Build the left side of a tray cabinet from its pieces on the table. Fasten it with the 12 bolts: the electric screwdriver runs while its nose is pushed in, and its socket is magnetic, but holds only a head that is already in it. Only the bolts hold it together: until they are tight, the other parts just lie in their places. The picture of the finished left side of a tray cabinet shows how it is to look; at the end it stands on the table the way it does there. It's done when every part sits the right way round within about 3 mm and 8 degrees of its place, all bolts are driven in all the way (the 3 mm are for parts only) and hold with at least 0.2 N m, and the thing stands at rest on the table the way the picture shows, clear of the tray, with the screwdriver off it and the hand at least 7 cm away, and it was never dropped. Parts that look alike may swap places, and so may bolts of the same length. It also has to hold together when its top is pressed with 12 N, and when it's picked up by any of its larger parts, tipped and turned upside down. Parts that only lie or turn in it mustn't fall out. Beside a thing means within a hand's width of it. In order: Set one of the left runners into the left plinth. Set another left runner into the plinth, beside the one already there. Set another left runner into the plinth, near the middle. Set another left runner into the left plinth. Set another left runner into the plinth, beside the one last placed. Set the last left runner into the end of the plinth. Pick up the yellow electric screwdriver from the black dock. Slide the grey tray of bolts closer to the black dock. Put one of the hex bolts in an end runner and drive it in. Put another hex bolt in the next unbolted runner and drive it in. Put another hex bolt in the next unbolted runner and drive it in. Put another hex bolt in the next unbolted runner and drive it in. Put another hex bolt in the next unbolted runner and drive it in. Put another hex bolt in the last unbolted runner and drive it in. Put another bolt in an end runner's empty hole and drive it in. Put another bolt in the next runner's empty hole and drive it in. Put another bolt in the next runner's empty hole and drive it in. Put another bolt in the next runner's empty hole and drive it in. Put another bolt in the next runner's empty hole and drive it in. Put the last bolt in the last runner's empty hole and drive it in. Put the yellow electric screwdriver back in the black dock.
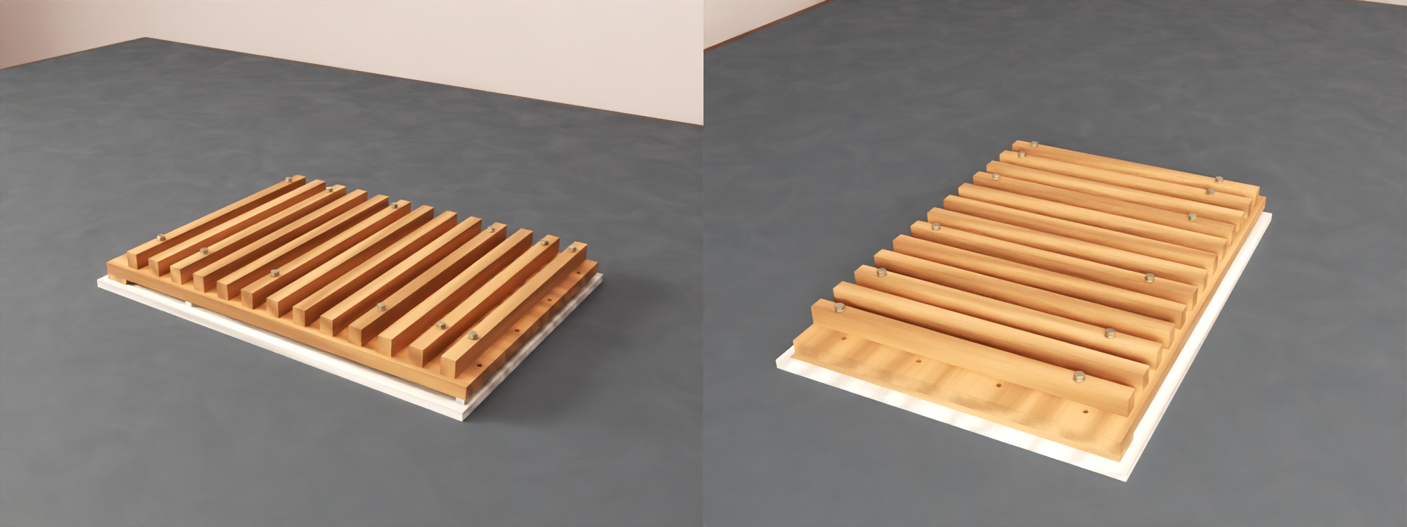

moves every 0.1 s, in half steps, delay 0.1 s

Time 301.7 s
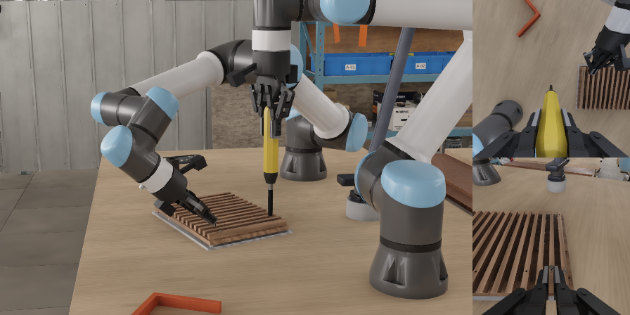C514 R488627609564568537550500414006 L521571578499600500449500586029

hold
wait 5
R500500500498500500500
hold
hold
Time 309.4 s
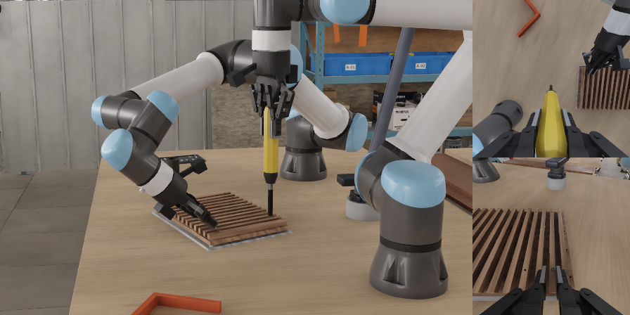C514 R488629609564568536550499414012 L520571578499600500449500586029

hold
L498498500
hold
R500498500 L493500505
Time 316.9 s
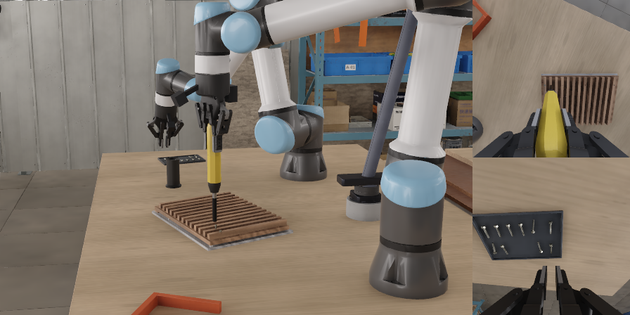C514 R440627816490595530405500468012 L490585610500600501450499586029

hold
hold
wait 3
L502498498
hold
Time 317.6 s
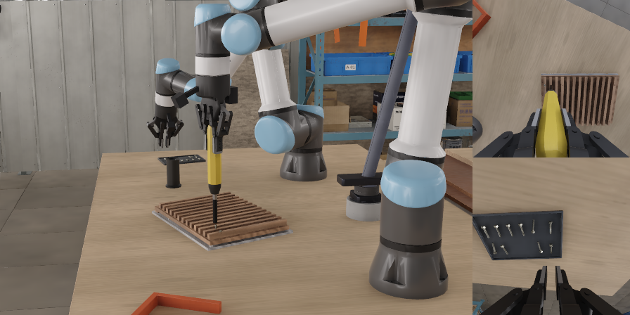C514 R440627816490595530405500468012 L491586610500600501450499586029

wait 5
L500498502
hold
hold
hold
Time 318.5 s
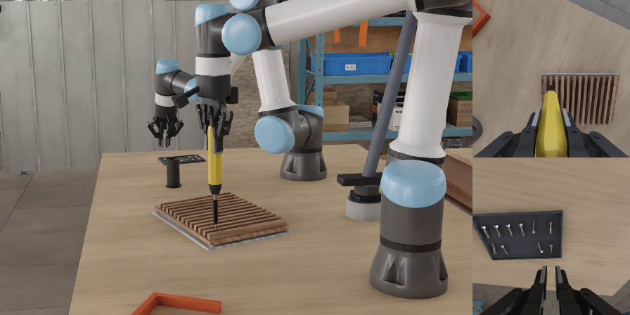C514 R440627816490595530405500468012 L491586610500600501450499586029

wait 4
L500500500
L500502500
L500504500
L500504500
L500502500
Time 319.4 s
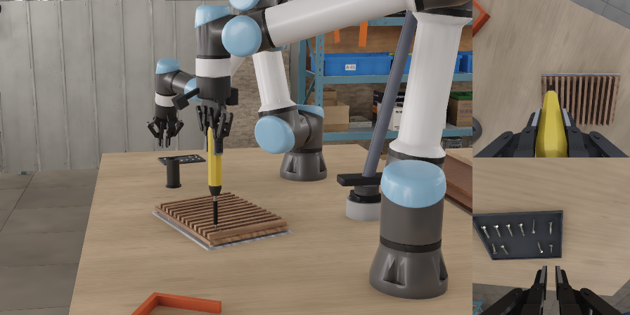C514 R440627816490595530405500468012 L491587610500600501450499586029

L500502500
L500504500
hold
L500502500
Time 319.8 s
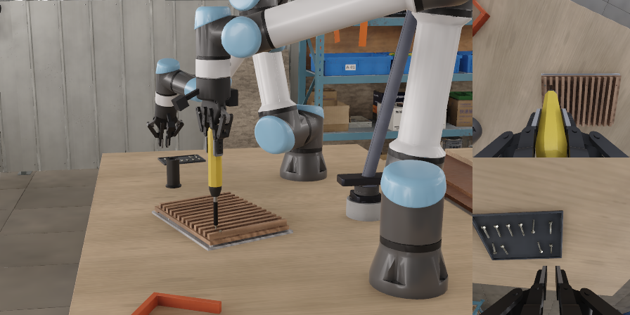C514 R440627816490595530405500468012 L491587610500600501450499586029

hold
hold
hold
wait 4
L500504500
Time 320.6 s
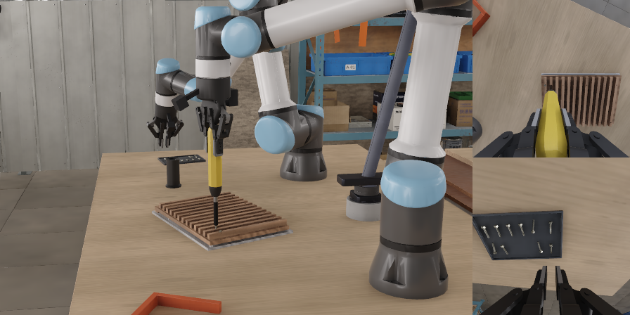C514 R440627816490595530405500468012 L491587610500600501450499586029

L500506500
hold
hold
L500506500
hold
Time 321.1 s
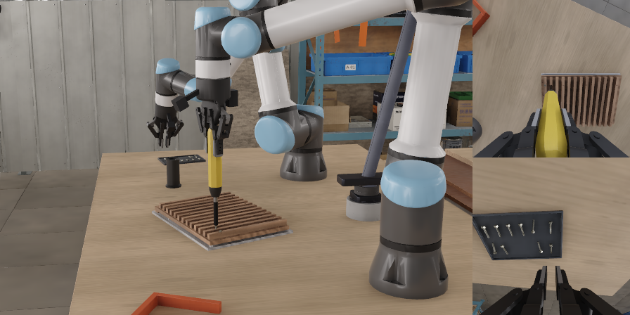C514 R440627816490595530405500468012 L491587610500600501450499586029

hold
hold
hold
L500506500
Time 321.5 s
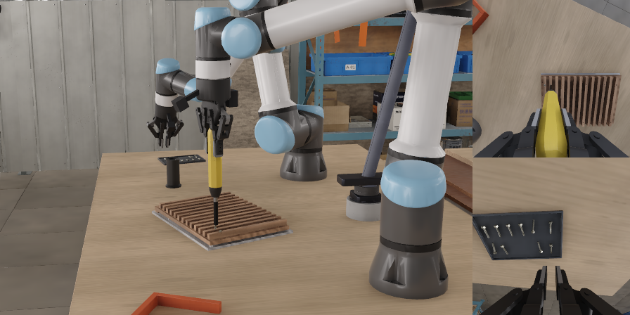C514 R440627816490595530405500468012 L491588610500600501450499586029

hold
hold
L502506498
L500506500
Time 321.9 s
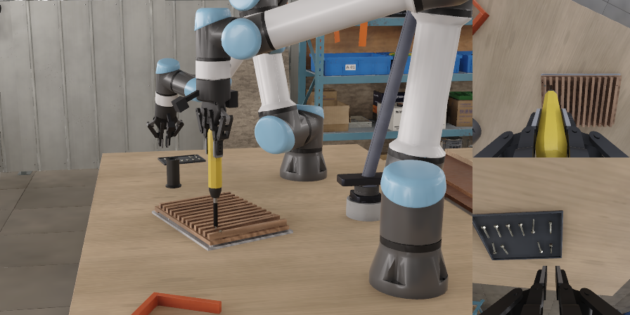C514 R440627816490595530405500468012 L491588610500600501450499586029

hold
hold
hold
hold
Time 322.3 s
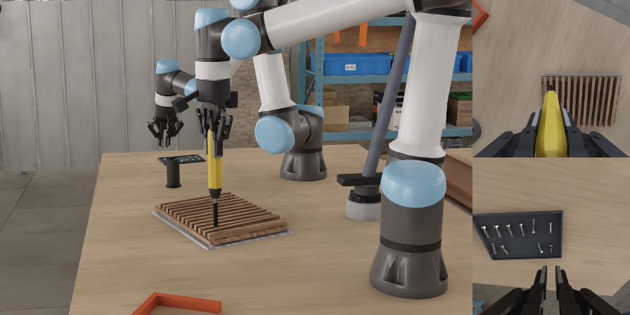C514 R440627816490595530405500468012 L491588610500600501450499586029

hold
hold
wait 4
L502498500
L502484500
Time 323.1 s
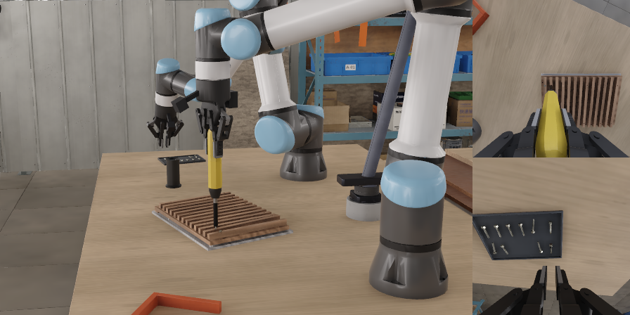C514 R440627816490595530405500468012 L491588610500600501450499586029

L502474500
L500470498
L500478498
L500490500
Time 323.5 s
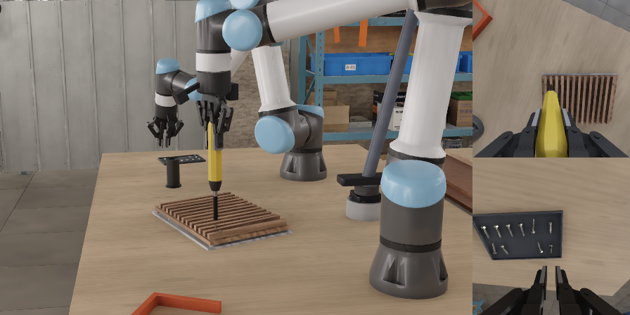C514 R440627816490595530405500468012 L491583610500600501450499586029

hold
hold
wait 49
R502500498500498500500 L502498498
R504498491500494498500 L507494493
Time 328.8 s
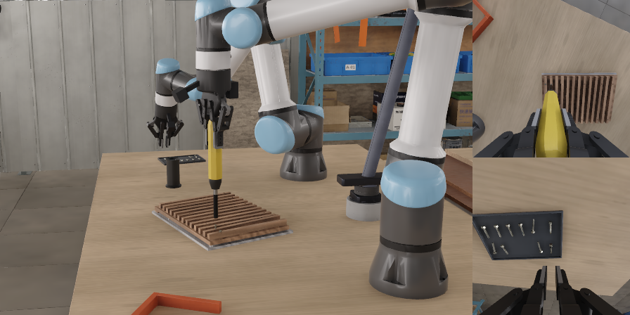C514 R440627816490595530405500468012 L491583610500600501450499586029

R511498482501486496487 L515490485
R519496464500472492500 L529486470
R530496445502460487500 L542480453
R537496428503448483500 L555470436
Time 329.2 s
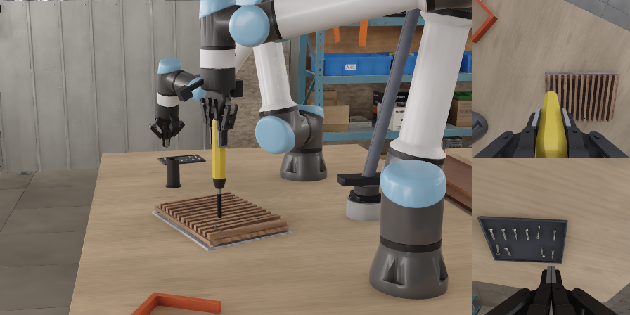C514 R442627812490595529410503457000 L494581606500600501450499586029

R541496417502440479500 L565466426
R543496416500436480500 L569466425
R542496414500434480500 L569470427
R543498416500436482500 L563474435
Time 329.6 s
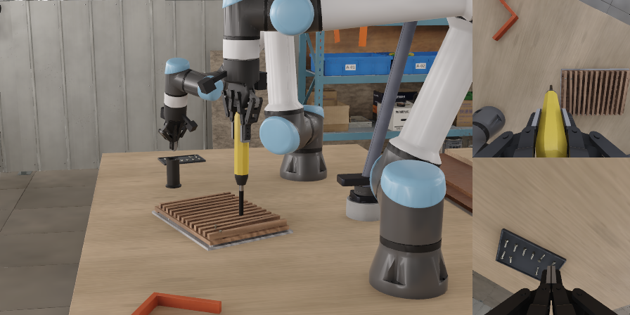C514 R451626795491596526437515423000 L508575591499600502450498587029

R545498416500436482500 L552476443
R545496416500436482500 L535482461
R544494414500436482500 L522488477
R546496414499436482500 L510494490
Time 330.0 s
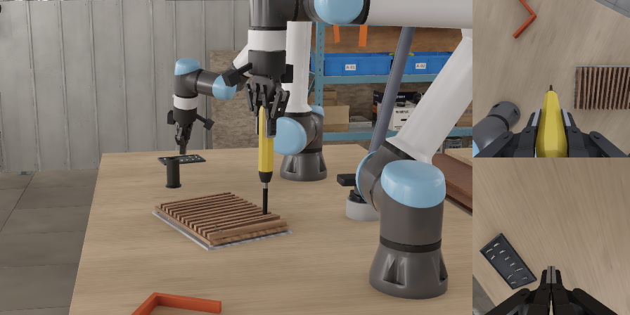C514 R461625776492597524484522404000 L519570579499600502450498586029

R545496416499436484500
R542496414499434484500
R543498416499434484500
R543498416499436484500
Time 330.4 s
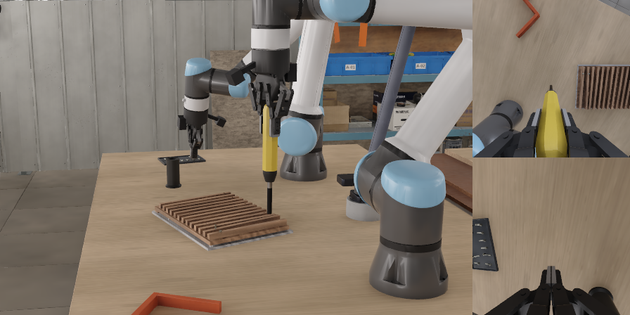C514 R470624757493598521535522409000 L520570578500600501450499586029

R544498414499434484500
R546496412497434486500
R546494412497434486500
R544496412497434486500
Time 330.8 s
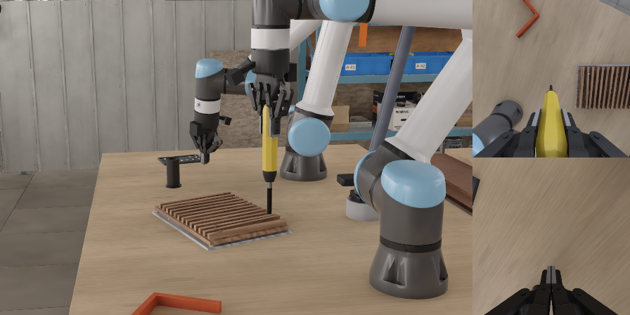C514 R480624739494598518576517437000 L520570578499600501450499587029

R542498414497434486500
R544500414497434486500
R542500412496434489500
R542498410496432489500
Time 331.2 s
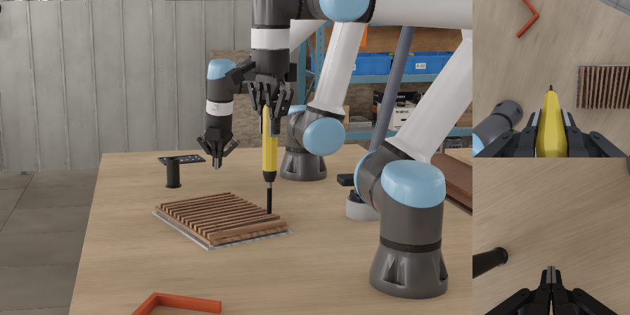C514 R490623720495599515598508482000 L520570578499600501450499586029

R542496410496434489500
R540496411496436489500
R541496408496434491500
R544496410496432491500
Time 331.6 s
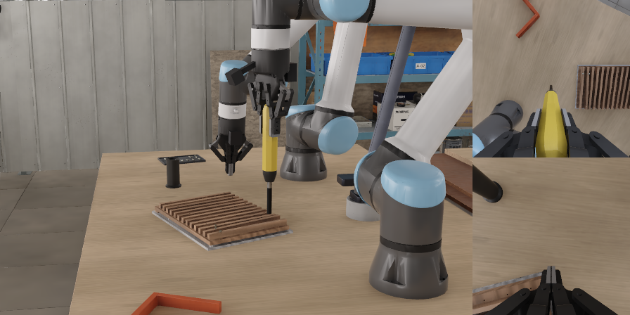C514 R499623700496599512595500532000 L520570578499600501450499586029

R546496414496434491500
R545498416494434491500
R544500414495432493500
R542498414495434493500
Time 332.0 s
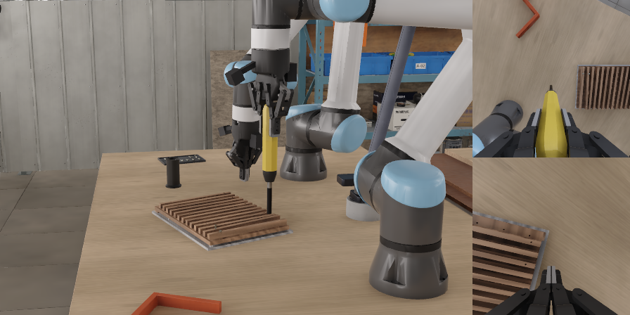C514 R509622681496600509566496575000 L520570578499600501450499586029

R544498412495432493500
R544498412495432493500
R544498412495434495500
R544498412495434495500
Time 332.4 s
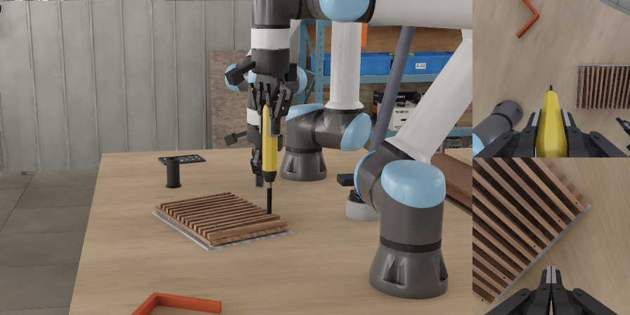C514 R519622663497600505521495598000 L520570578499600501450499586029

R542498414495436495500
R539502419493440495500
R534506426493444497500
R525514442495456497500
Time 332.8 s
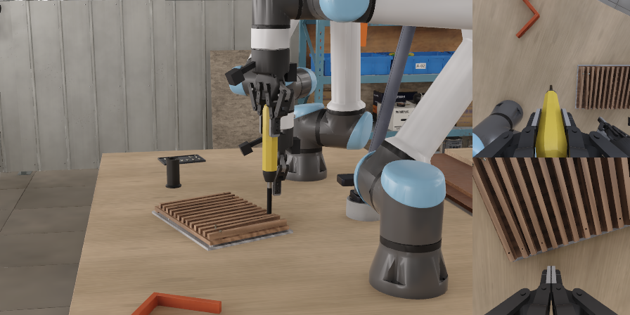C514 R529622644498600502472498596000 L520570578499600501450499586029

R519518460496472499500
R510518478498486498500
R502514489498494498500
R499508496
